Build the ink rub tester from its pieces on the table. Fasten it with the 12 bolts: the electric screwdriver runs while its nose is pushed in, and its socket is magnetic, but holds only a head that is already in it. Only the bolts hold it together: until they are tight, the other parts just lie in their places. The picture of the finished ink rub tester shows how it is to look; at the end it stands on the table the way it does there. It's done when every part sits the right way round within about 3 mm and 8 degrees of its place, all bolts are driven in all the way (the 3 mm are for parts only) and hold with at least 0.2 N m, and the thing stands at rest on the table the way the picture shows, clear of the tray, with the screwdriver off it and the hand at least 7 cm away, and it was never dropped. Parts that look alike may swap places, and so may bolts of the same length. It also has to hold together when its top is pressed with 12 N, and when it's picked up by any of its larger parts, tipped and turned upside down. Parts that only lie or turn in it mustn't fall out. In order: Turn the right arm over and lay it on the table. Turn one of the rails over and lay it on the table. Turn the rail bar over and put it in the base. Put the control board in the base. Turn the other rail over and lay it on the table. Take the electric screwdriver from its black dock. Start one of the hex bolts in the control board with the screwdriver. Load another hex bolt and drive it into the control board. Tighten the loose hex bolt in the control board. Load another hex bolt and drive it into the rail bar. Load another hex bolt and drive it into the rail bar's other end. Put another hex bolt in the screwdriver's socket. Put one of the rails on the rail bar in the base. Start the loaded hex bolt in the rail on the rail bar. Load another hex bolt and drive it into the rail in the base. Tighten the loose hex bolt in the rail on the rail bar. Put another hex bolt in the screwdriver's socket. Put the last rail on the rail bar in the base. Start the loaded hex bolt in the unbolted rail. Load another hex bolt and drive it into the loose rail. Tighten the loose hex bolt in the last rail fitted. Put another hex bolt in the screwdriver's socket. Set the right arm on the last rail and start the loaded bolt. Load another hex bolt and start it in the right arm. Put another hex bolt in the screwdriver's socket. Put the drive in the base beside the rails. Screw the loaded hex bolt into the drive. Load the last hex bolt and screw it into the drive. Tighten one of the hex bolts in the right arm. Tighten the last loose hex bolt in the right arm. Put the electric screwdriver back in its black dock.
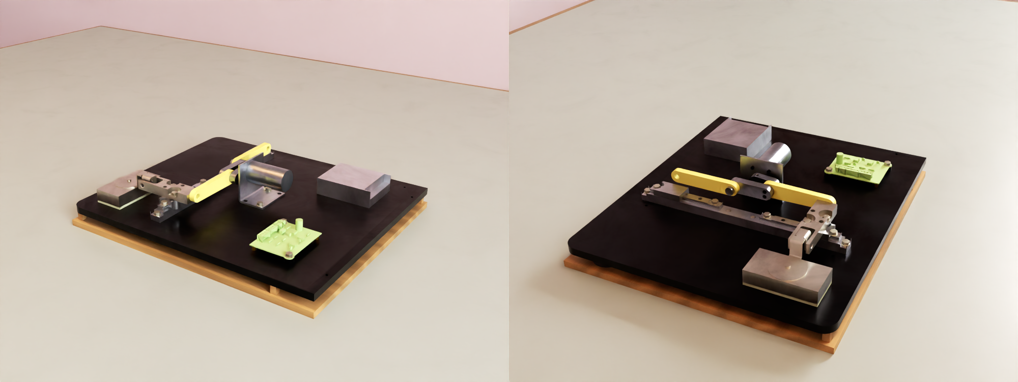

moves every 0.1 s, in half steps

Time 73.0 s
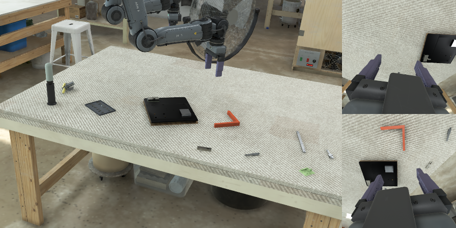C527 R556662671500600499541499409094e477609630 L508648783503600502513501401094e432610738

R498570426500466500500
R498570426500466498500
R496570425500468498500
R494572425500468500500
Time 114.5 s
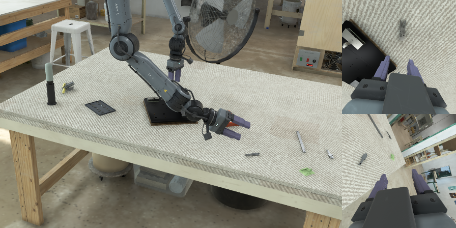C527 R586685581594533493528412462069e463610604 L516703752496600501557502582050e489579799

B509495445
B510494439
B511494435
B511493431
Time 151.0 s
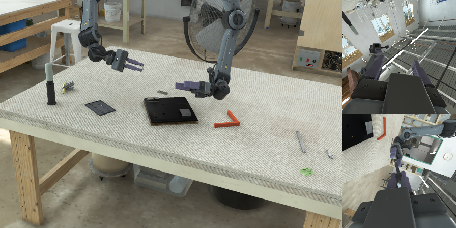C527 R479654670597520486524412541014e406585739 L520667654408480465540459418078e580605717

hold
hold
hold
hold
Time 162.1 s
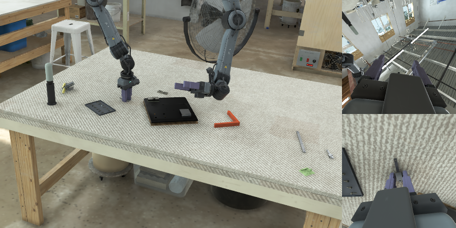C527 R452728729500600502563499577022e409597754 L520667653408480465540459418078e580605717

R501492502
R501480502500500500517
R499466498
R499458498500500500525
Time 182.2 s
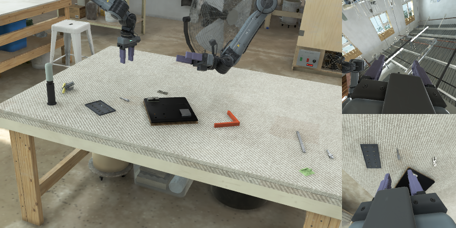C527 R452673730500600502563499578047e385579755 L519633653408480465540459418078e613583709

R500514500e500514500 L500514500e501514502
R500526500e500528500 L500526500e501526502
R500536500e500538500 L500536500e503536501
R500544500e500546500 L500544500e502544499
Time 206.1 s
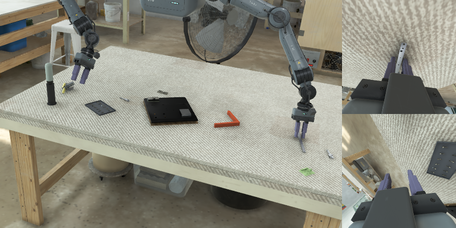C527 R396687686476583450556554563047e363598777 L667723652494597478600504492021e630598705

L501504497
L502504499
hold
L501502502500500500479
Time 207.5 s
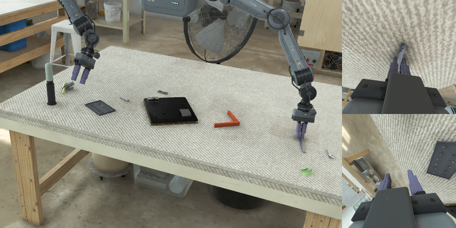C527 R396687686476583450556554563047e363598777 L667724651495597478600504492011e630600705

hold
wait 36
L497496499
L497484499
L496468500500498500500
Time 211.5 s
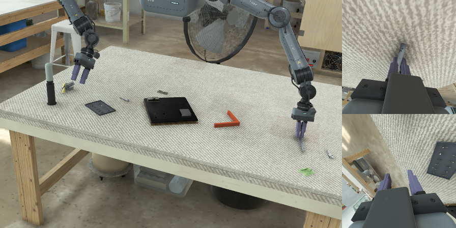C527 R396687686476583450556554563047e363598777 L667722651495597478600504493011e630597705

L489452500503496503500
L465452505511494510500
L429462512521488517500
L403470519528484523500
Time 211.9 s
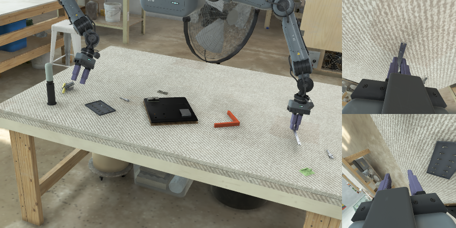C527 R396687686476583450556554563047e363598777 L655712653487598488599513501011e632584702

L396472522529482526500
L395472520530482528500
L391474515532482528500
L391474515532482528500
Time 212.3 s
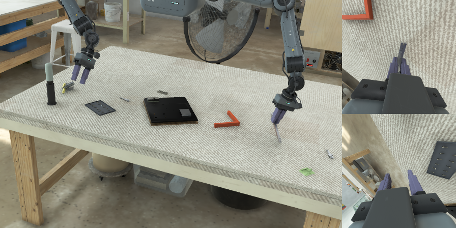C527 R396687686476583450556554563047e363598777 L632707658468595507593530519011e632579699

L391470520532482528500
L394466518531482526500
L393468514529482526500
L393470514530482528500
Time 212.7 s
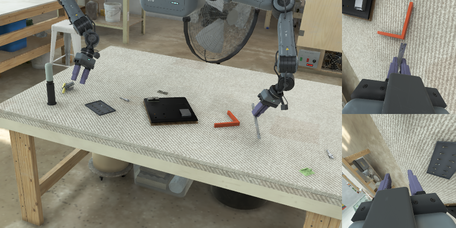C527 R396687686476583450556554563047e363598777 L609700662449583521582541540011e631582699

L396472517532482528500
L396470517532482528500
L396466511530482528500
L397464510529480526500
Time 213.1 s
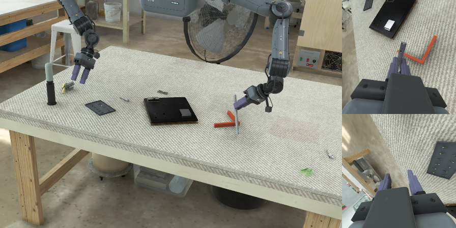C527 R396687686476583450556554563047e363598777 L585693665429564530566544561011e629591698

L401462513531480526500
L403464514531482526500
L400466511529482526500
R502502499498498496500 L397466508529482526500
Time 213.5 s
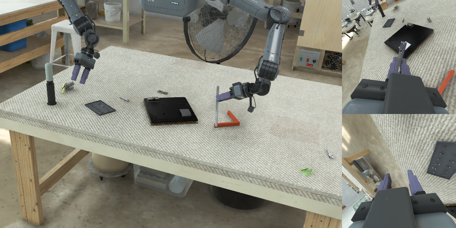C527 R396687686476583450556554563047e363598777 L563685668415542531548539579011e628597700

R510504498499496492500 L399466505529482526500
R520508496498490481504 L400464507529482526500
R535510491496484471500 L400464511529482526500e488568542
R546512491496480460500 L397468515528482525500
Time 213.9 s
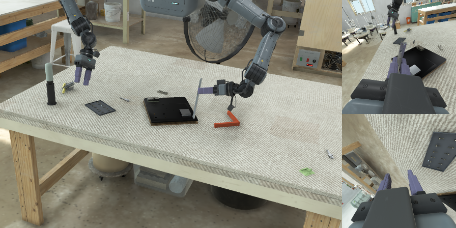C527 R403689684495584447559545567049e362597780 L540677670405517526530527592011e626610706

R553512487494476452500 L400472516527484521500
R557512486493472450500 L400474507522486516500
R557514486493472449500 L400478501521490513500
R558512488493472449500e507514486 L398482501519492509500
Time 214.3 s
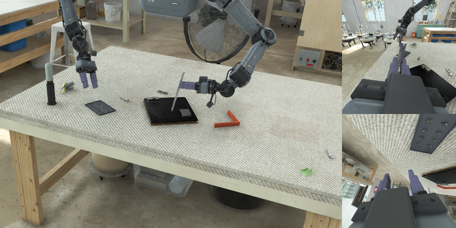C527 R417691682537576446558526577051e362599782 L518672672402501519519513597011e619625714

R558508488494472448500 L399488505517494508500
R558506488494472448500 L400494507515496504500
R557506490494472448500 L402498506513498499500
R554506489493474449500 L402502506509502496500
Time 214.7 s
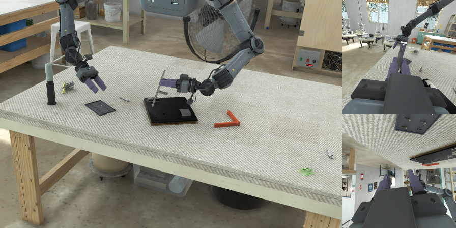C527 R430691680573552455547509588051e366605775 L495670673401498517516502599011e607637716

R551508491493474449500 L399508509506504493500
R548506490494474452500 L400512507504506489500
R548506490495474454500 L403514503503508488500
R550506489496480462500 L410514500503508488500
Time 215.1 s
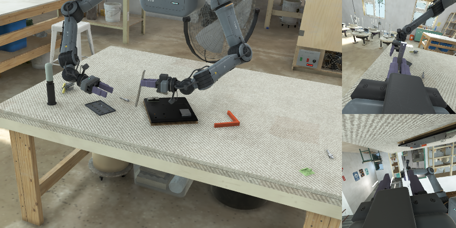C527 R441692678593520470531498595051e376617761 L473673674402504522522498598011e592644709

R552506490497488477500 L421514504501508488500
R545506493498494490500 L436512509500506491500
R534506494 L456506504502504495500
R522504495 L476504500
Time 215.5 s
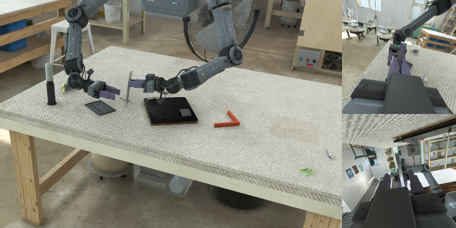C527 R450693677596513474527497596051e383623755 L460675675404509526526495597011e580646703

hold
L500500500499500498500
hold
hold
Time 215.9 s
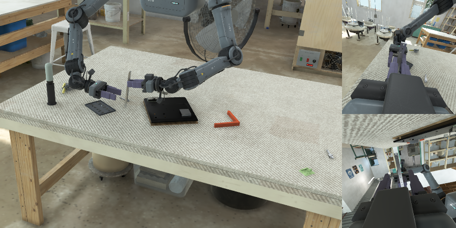C527 R450693676596513474527497596051e383623755 L460675675404510526526495597011e579646702

L500500500
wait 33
R504500498500500500491
R511502495
R523504492500502500472
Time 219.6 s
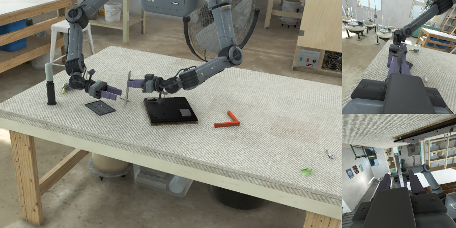C527 R451693676596513474527497596051e383623754 L460675675404510526526495597011e579646703

R535506491
R538506492500500500469
R529504492
R517502495
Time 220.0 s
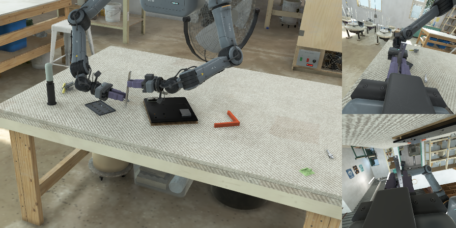C527 R459694674595513473527497596020e386626753 L460675675404510526526495597011e579646703

R512500497
R510502498
R508502499
R504502498
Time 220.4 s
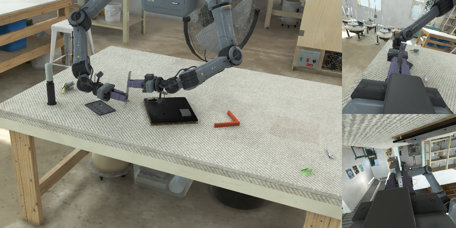C527 R461694673595513473527497596020e387626752 L460675675404510526526495597011e579646703

hold
R500500500500500500480
hold
hold
hold
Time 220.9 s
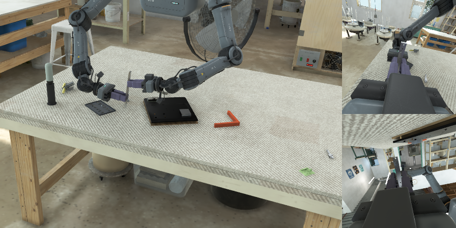C527 R461694673595513473527497596011e387626752 L460675675404510526526495597011e579646703

hold
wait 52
L500500500500500500514
L500500500500500500509
hold
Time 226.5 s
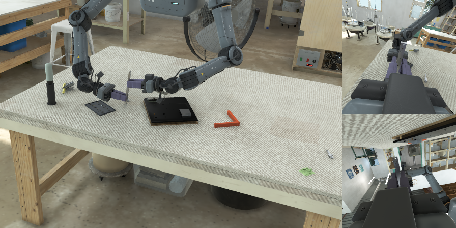C527 R461694673595513473527497596011e387626752 L460675675404510526526495597022e579646703

hold
hold
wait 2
L507498497
L516496493
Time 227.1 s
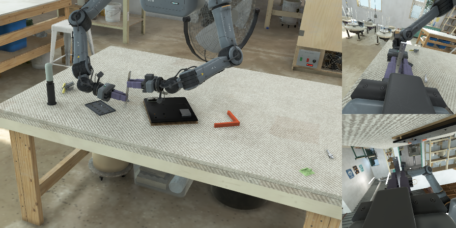C527 R461694673595513473528497596011e387626752 L461675675404510526526495597020e580646703

L536496487
L553494481
L565492480
L571492482
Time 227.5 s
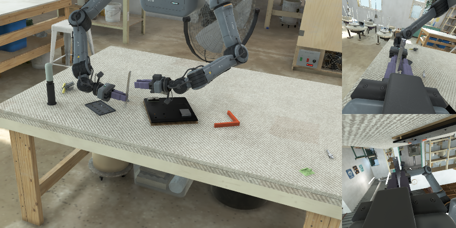C527 R461694673595513473527497596011e387626752 L471673671404510526526495597020e587643702

L579490481
L585486480e550476504
L590486480
L590488482
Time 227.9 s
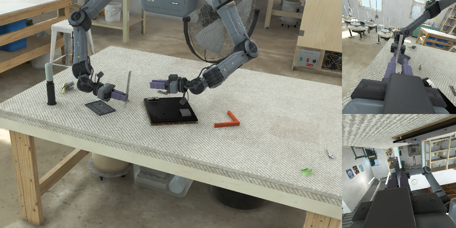C527 R461694673595513473527497596011e387626752 L490671667404510526525495597020e599637703

L592486481
L594484480
L586486482
L574490485
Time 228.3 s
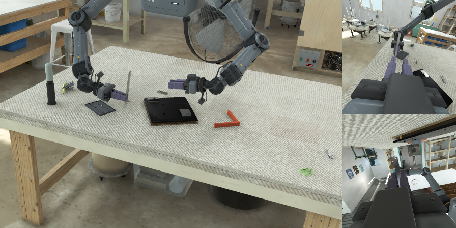C527 R461694673595513473527497596011e387626752 L510667663404510526525495597020e610629704

L554492489
L532496493
L514498496
hold
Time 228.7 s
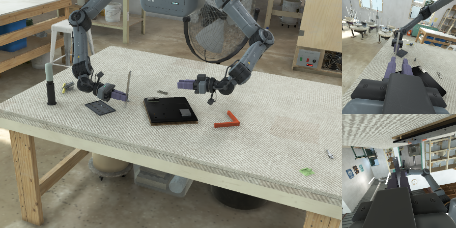C527 R461694673595513473528497596011e387626752 L518666661404510526526495597020e614624703

hold
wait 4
L502500499 B500500501
B501500511
B501500528
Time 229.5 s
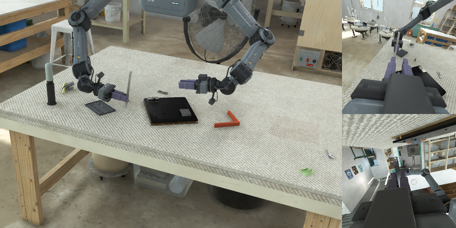C527 R463694672596513475525497597011e387626751 L521666661403510524523495597020e614624704

B502501544
L503500501 B502501553
B502501552
B502501543
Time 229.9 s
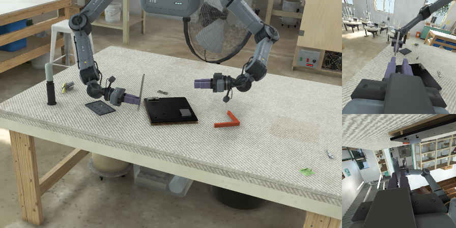C527 R479694666599513490510497599011e392626733 L538666664401510509508495600020e623624720

B501500525
hold
hold
hold
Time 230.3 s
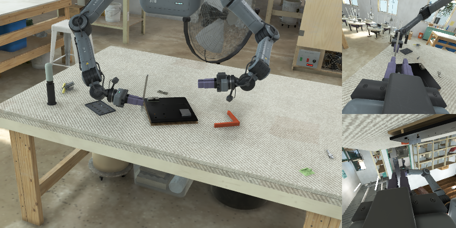C527 R481694666599513493508497600011e393626728 L540666665401510506506495600020e625624726

hold
hold
hold
hold
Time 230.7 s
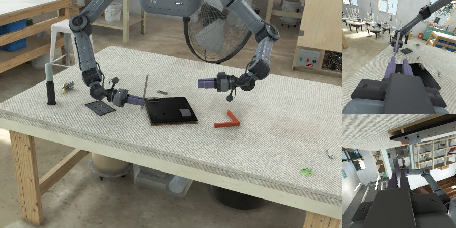C527 R482694666599513493507497600011e393626728 L540666665401510506506495600020e625624725

hold
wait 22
R501502506501498506500
R503504516503496514500
R506506527505490525500
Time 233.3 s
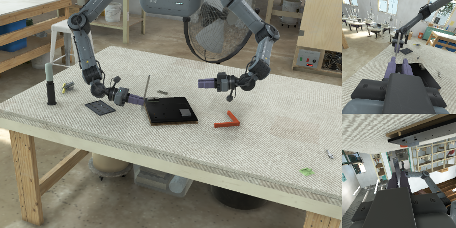C527 R482695668598520495505496600011e392625728 L541666665401510506506495600020e625624725

R507508541508486535500
R509508549510484545500
R510510555513482550500
R510512557513480552500
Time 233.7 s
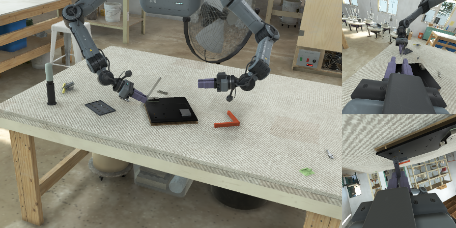C527 R484699680585552510496488599011e386614723 L540666665401510506506495600020e625624725

R513512561513478552500
R511512563511480553500
R509512561509482553500
R513512559503482553500
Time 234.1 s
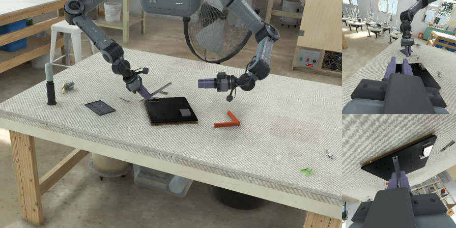C527 R485703694555580525488478597011e391606713 L540666665401510506506495600020e625624725

R522514555496484550500
R532516553486486548500
R540514553477488546500
R546514552470488543500
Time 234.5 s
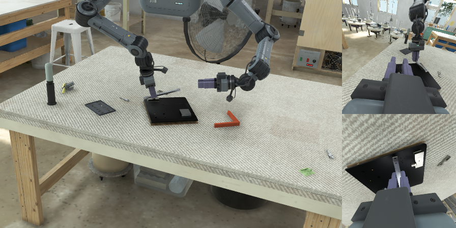C527 R491707705521596517486485598011e406605702 L540666665401510506506495600020e625624725

R548518543468488540500
R539524530475492528500
R522532518485496516500
R506532509493498508500
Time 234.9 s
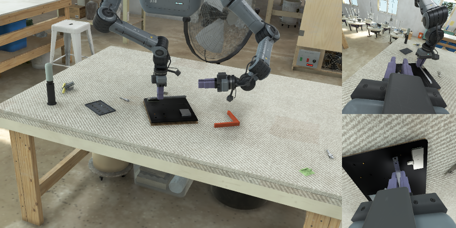C527 R498714711502600502482499598011e429609697 L541666665401510506506495600020e625624725

R502526502
R504514499
hold
hold
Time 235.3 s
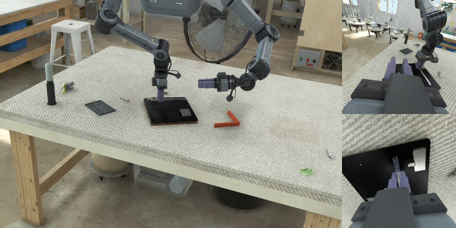C527 R498716711502600502482499598011e430611698 L540666665401510506506495600020e625624725

R498500500
hold
hold
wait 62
R500504502500500502500
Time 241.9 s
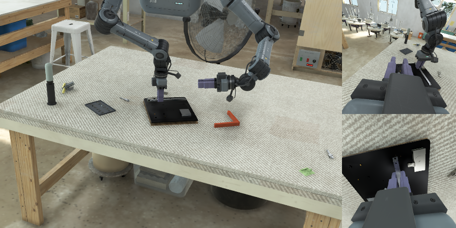C527 R498716711501600502482498598011e430611698 L540666665401510506506495600020e625624725

R501510504499498504500
R501516504
R498522502498498502500
R498520500
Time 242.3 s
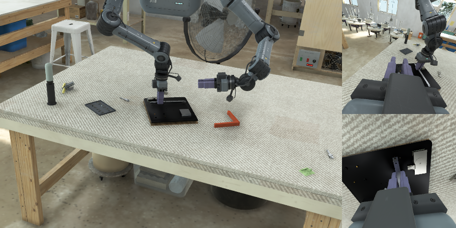C527 R497720712499600501480499598011e433612698 L540666665401510506506495600020e625624725

R500514500
hold
hold
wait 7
R500502500
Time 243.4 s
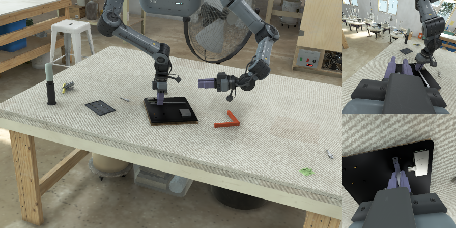C527 R498722711499600501480499598011e433613699 L540666665401510506506495600020e625624725

hold
R500502500
R500504498
hold
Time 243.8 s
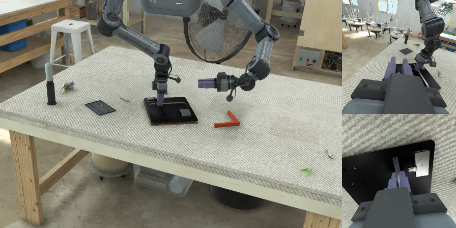C527 R497722711499600501480499598011e433613699 L540666665401510506506495600020e625624725

R498504500
R498504500
R498504500
hold
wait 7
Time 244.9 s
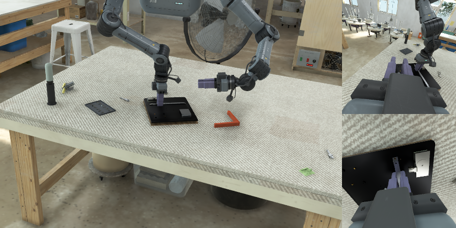C527 R497723711499600501480499598011e433614699 L540666665401510506506495600020e625624725

hold
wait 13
R498504500500500500514
R498504500500500500508
hold
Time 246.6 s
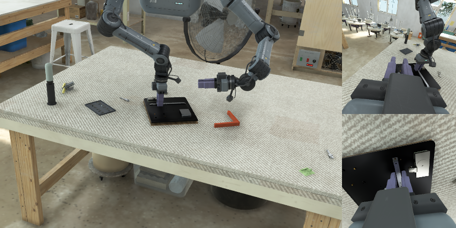C527 R497723711499600501480499598023e433614699 L540666665401510506506495600020e625624725

hold
hold
hold
hold
hold
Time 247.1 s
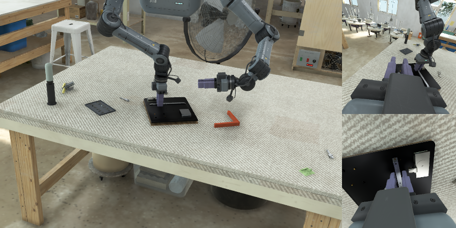C527 R497723711499600501480499598019e433614699 L540666665401510506506495600020e625624725

hold
R502494498
R500484498500500500516
R502470498
R502458500500500500525
